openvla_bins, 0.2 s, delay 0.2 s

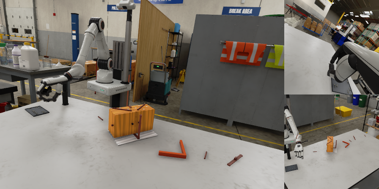R -591 45 987, -31 95 -5, -64 -25 -72, 0, tips 24 56 154, 26 77 156, 9 62 101, -14 57 90, -30 57 81. Base. Camera 503, 10 -95 -30

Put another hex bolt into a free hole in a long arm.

146 127 122 134 99 130 0 128 128 128 128 128 128 128 128 128 128 128 128 128 128 128 128 128 128
